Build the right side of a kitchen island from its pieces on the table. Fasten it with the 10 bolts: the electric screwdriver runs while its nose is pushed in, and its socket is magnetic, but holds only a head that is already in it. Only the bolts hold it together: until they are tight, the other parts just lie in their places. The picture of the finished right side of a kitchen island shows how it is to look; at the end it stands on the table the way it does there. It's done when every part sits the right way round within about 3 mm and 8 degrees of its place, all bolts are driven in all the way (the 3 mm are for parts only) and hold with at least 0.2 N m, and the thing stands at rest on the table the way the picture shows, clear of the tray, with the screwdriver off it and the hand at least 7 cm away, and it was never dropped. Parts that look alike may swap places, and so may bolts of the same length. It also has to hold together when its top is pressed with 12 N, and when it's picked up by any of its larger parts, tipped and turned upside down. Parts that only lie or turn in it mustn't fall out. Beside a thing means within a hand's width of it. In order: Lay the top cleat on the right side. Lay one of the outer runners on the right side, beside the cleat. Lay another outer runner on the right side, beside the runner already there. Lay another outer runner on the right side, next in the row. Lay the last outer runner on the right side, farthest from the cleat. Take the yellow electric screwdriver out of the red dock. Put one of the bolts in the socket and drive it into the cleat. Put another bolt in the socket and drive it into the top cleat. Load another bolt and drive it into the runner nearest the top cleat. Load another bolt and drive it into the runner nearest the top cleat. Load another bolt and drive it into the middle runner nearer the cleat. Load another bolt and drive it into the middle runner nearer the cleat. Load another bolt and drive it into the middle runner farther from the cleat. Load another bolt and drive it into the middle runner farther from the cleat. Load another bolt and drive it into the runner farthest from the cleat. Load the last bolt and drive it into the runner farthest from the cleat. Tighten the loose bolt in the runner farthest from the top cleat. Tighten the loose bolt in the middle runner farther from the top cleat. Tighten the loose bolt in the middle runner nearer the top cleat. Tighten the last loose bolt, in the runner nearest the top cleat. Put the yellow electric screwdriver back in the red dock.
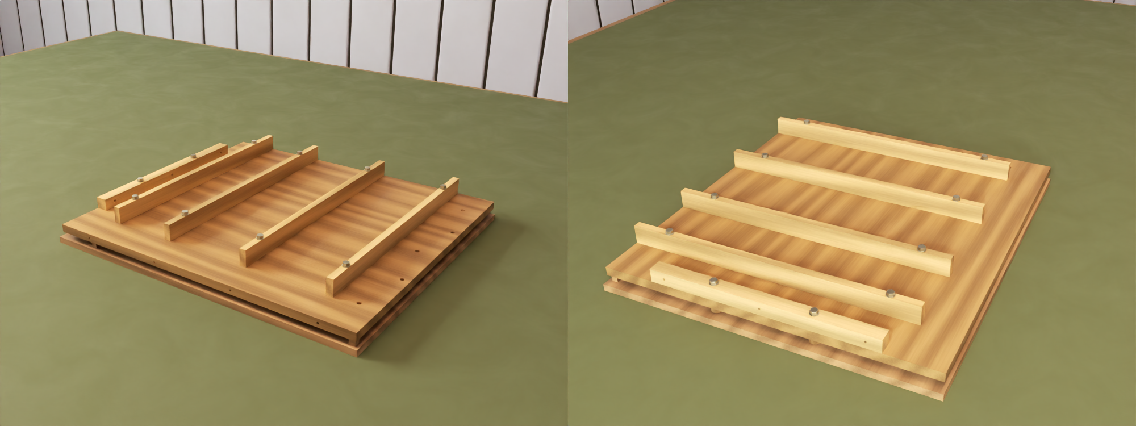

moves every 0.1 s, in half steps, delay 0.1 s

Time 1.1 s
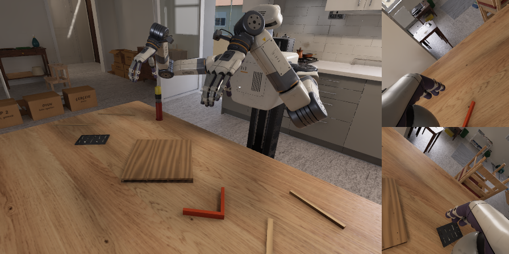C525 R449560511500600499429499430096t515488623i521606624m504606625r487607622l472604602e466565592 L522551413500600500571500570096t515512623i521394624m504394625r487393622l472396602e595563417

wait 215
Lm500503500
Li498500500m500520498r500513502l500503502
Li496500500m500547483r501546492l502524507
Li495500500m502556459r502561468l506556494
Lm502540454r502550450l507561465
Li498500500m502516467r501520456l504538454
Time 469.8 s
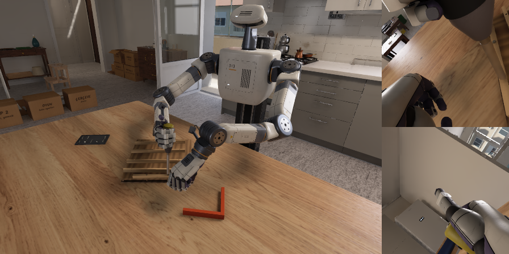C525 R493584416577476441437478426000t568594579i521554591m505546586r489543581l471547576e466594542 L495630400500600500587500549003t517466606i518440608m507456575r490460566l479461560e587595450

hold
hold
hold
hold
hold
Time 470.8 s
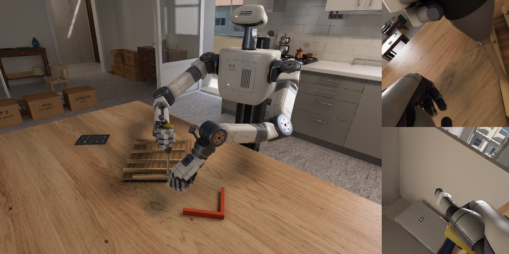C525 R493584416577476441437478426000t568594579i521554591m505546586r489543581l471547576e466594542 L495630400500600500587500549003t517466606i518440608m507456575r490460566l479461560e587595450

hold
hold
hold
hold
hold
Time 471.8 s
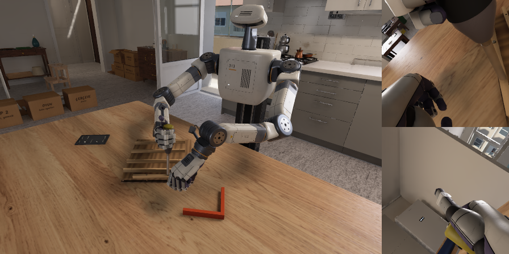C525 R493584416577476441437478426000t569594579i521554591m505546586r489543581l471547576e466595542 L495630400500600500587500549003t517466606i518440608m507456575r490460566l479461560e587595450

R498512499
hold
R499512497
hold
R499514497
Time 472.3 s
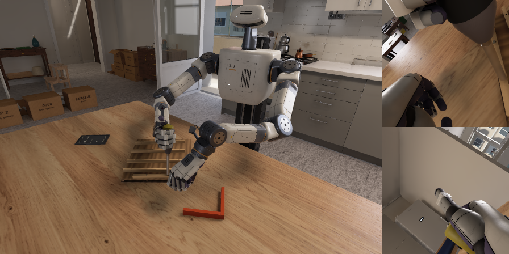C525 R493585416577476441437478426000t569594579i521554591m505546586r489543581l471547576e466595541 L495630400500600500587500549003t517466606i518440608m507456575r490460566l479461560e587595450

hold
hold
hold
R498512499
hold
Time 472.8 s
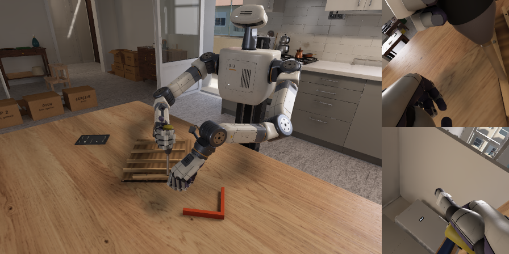C525 R493585416577476441437478426000t569594579i521554591m505546586r489543581l471547576e466595541 L495630400500600500587500549003t517466606i518440608m507456575r490460566l479461560e587595450

hold
R498512499
hold
hold
hold
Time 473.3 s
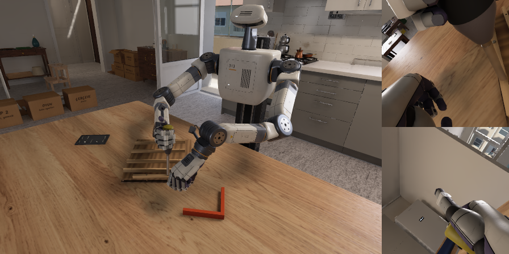C525 R493585416577476441437478426000t569594579i521554591m505546586r489543582l471547576e466595541 L495630400500600500587500549003t517466606i518440608m507456575r490460566l479461560e587595450

hold
hold
hold
R501512498
hold
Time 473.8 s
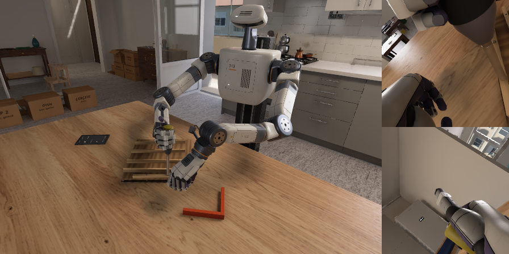C525 R493585416577476441437478426000t569594579i521554591m505546586r489543581l471547576e466595541 L495630400500600500587500549003t517466606i518440608m507456575r490460566l479461560e587595450

hold
hold
hold
hold
Rm500499493l500499498
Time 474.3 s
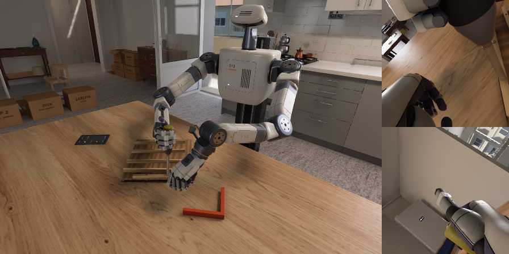C525 R493585416578476442437478425000t569594579i522553591m505546586r489542581l471547576e466594541 L495630400500600500587500549003t517466606i518440608m507456575r490460566l479461560e587595450

Rr500499494
hold
hold
hold
hold
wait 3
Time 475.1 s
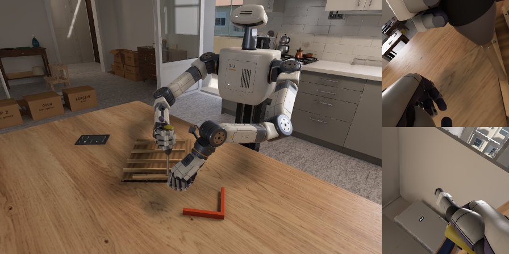C525 R493585416577476441437478426000t569594579i522553591m505546586r489542581l471547576e466595541 L495630400500600500587500549003t517466606i518440608m507456575r490460566l479461560e587595450

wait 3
R498508499
R497506501
R491502500501500494500
R485500500501500489500
R470500499500500480500
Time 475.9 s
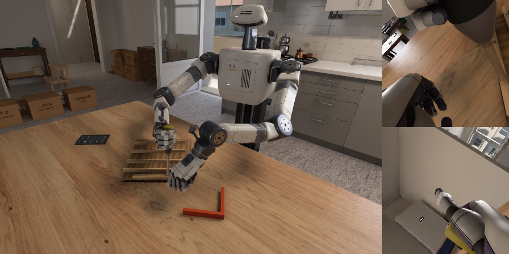C525 R492584416577475441437479426000t569594579i522553591m505546586r489542581l471547576e466594541 L495630400500600500587500549003t517466606i518440608m507456575r490460566l479461560e587595450

R456500500500500471500
R445502501502500463500
R439504498503500460500
R436508499503500460500
R441510499502500461500
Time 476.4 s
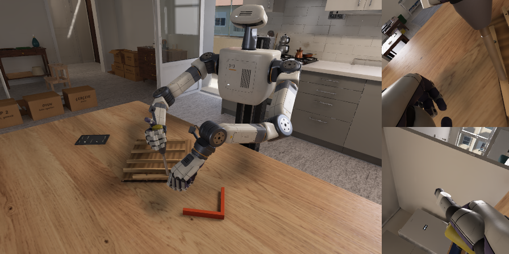C525 R480583416569458441434495425000t569593579i522553591m505546586r489542581l471547576e466594541 L495630400500600500587500549003t517466606i518440608m507456575r490460566l479461560e587595450

R452512500502500468500
R463512498501500474500
R477508498501500483500
R487504499502500490500 L500500500
R496498498
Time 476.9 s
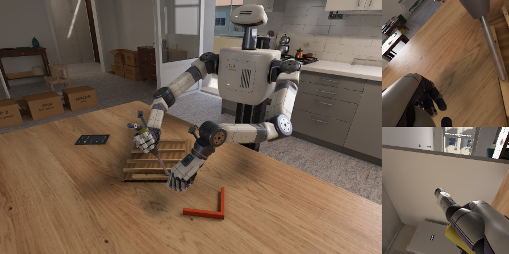C525 R470584416560445442434508425000t569594579i522553591m505546586r489542581l471547576e467594540 L495630400500600500587500549003t517466606i518440608m507456575r490460566l479461560e587595450

R498494499
R500492500
hold
hold
R500496500501502498500
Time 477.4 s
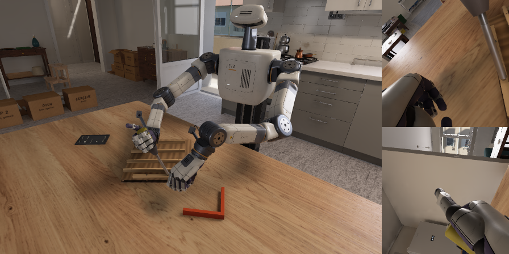C525 R470583415559444441435510425000t569594579i522553591m505546586r489542581l471547576e466594540 L495630400500600500587500549003t517466606i518440608m507456575r490460566l479461560e587595450

hold
hold
hold
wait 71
R500492500 L494496504
R500478500 L482490511500502500500
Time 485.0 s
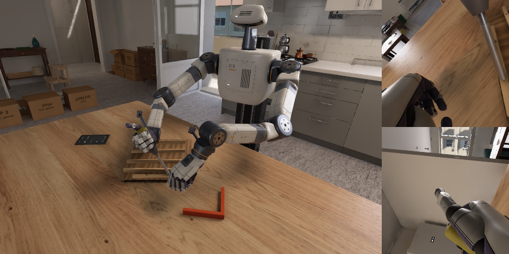C525 R470583415558444441434510426000t569594579i522553591m505546586r489542581l471547576e467594541 L495630400500600500587500549003t517466606i518440608m507456575r490460566l479461560e587595450

R500460500 L466480522500506500500
R502444501 L452472533500510500500
R502438501 L443466538499510502500
R502436501 L440466538499510502500
R502448501 L450470532500510500500
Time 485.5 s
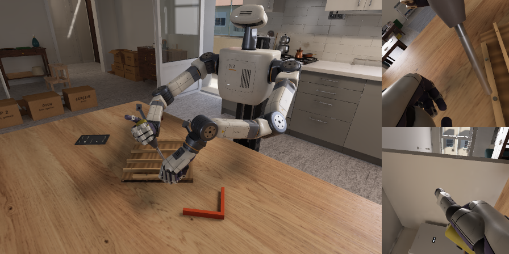C525 R470572415558444441434510426000t569594579i522553591m505546586r489542581l471547576e464592542 L485625406500600500590500544003t517466606i518440608m507456575r490460566l479461560e578590452

R502460501 L462478524500508500500
R502474501 L476484513
hold
L497496501
R500498500
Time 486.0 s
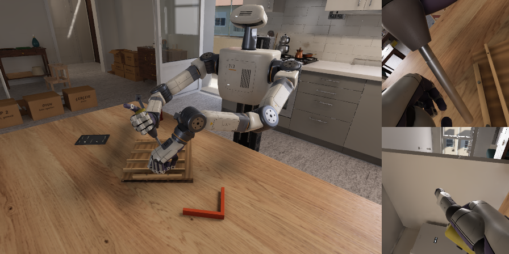C525 R470565415558444441434510426000t569594579i522553591m505546586r489542581l471547576e463590542 L478621410500600500592500540003t517466606i518440608m507456575r490460566l479461560e573587454

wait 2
B500498499
B498489491
L499500502 B495475477
B493459463
B493449455
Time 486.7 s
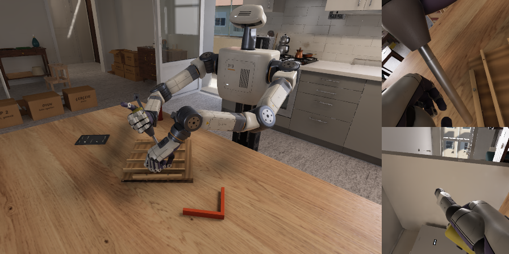C525 R461565424556444438431510428000t569594579i522553591m505546586r489542581l471547576e456590556 L468621418499600501593501536003t517466606i518440608m507456575r490460566l479461560e561587461

B494447454
B496455460
L506498496500500500500 B499469473
L508498493 B500485487
B500489490
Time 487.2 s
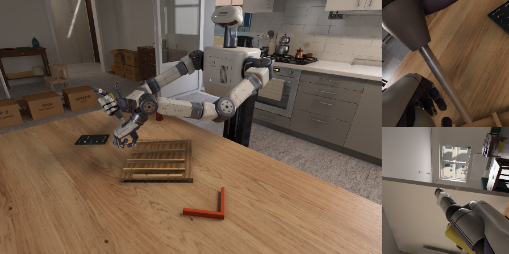C525 R424565460547444432422510438000t569594579i522553591m505546586r489542581l471547576e440590585 L432620453500600499597500523003t517466606i518440608m507456575r490460566l479461560e533587478

B500478479
B500461464
B501449454
B504448452
B505455458
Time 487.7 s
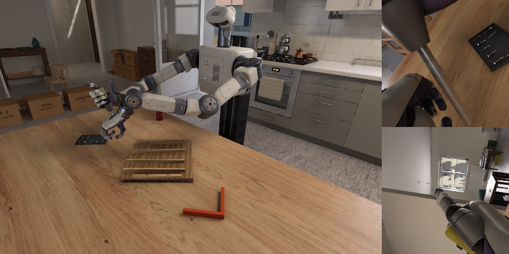C525 R401565486539443427416510447000t569594579i522553591m505546586r489542581l471547576e428590614 L407621479500600500599500512003t517466606i518440608m507456575r490460566l479461560e507587496

B504469471
B502486488
L507498494
hold
hold
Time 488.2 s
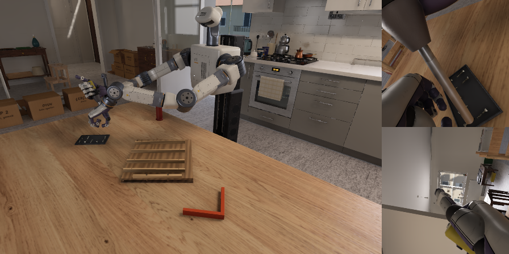C525 R386565504534444425412510453000t569594579i522553591m505546586r489542581l471547576e423590626 L392621497500600500600500506003t517466606i518440608m507456575r490460566l479461560e497587504

hold
hold
hold
hold
hold
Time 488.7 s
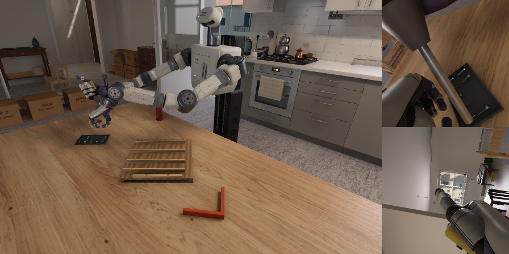C525 R386565504534444425412510453000t569594579i522553591m505546586r489542581l471547576e423590626 L392621496500600500600500506003t517466606i518440608m507456575r490460566l479461560e497587504

hold
hold
hold
hold
R496506509498502495500
R487520523497502488500
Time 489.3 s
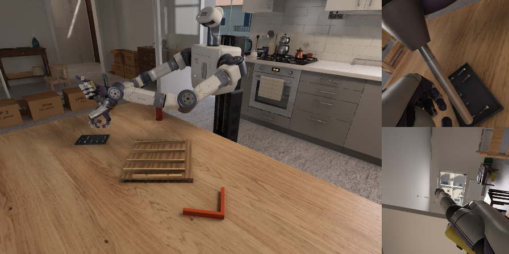C525 R386565504534444425412510453000t569594579i522553591m505546586r489542581l471547576e424591626 L392621496500600500600500506003t517466606i518440608m507456575r490460566l479461560e497587504

R476538542493504477500
R467548557488506468500
R463556566486508463500
R462558568485510462500
R461558570485510460500
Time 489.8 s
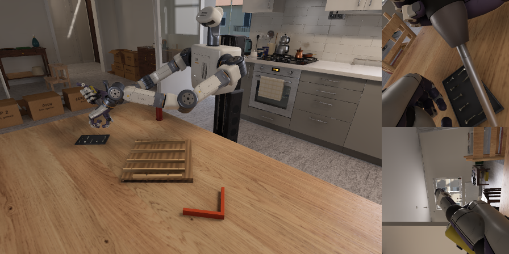C525 R379575516516432429415527455000t569594579i522553591m505546586r489542581l471547576e428601634 L392621496500600500600500506003t517466606i518440608m507456575r490460566l479461560e497587504

R461560570485510460500
R459560569485508460500
R459560569485508460500
R460558567485508460500
R462556564485508460500e521522532
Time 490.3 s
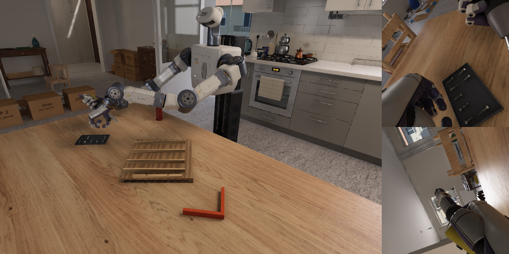C525 R368590533487423437424548457000t569594579i522553591m505546586r489542581l471547576e435610644 L392621496500600500600500506003t517466606i518440608m507456575r490460566l479461560e497587504

R467544553488508468500
R473530538491506476500
R485518524496504485500
hold
R499500502499500497500
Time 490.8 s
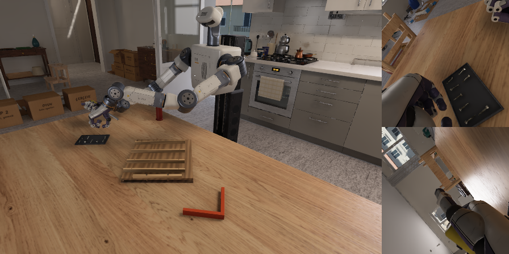C525 R360598544468423444433560456000t569594579i522553591m505546586r489542581l471547576e438613648 L392621496500600500600500506003t517466606i518440608m507456575r490460566l479461560e497587504

hold
hold
hold
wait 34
R493494497502504501500 L498510508500496500500
R483492490506508507500 L494526517500492500500
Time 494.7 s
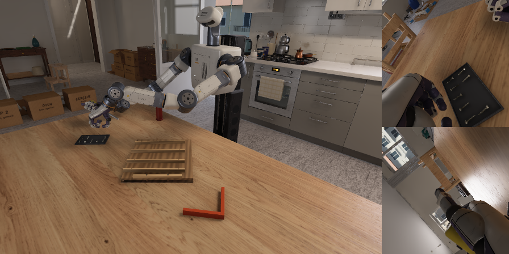C525 R360599544468423445433560457000t569594579i522553591m505546586r489542581l471547576e438613647 L392621497500600500600500507003t517466606i518440608m507456575r490460566l479461560e497587505

R469486481509512513500 L492546532500486500500
R459484479512516517500 L491560538500482500500
R455482477511518518500 L491566542500480500500
R459484479511518518500 L491562538500484500500e497518521
R466486482510514516500 L493552525500488500500e498506508
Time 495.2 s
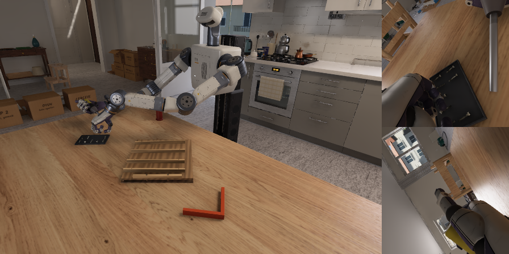C525 R352595539472424442420552470000t569594579i522553591m505546586r489542581l471547576e435610636 L390634505500600500598500520003t517466606i518440608m507456575r490460566l479461560e496593511

R478488485508510510500 L497542512
R486492491506506505500 L498524504
R495494496
L502502501
hold
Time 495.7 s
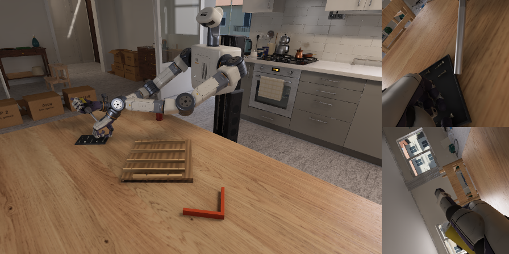C525 R349594537473425440416549477000t569594579i522553591m505546586r489542581l471547576e434608632 L389640507500600500598500522003t517466606i518440608m507456575r490460566l479461560e496593511

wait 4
L500502500
L500504500
L498504499t500500501
L496504498
L492504498t501500501
L490502498
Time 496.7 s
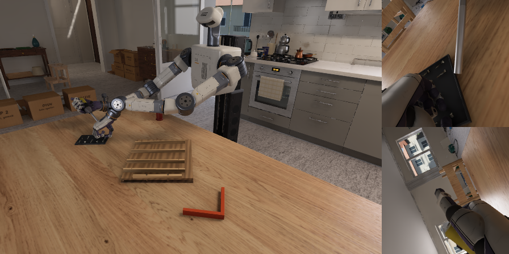C525 R349594537473425440416549477000t569594579i522553591m505546586r489542581l471547576e434608632 L389641507500600500598500522002t517465606i518440608m507456575r490460566l479461560e495593512

L488502497
L490502498
L490502498
L490502498
L490502498
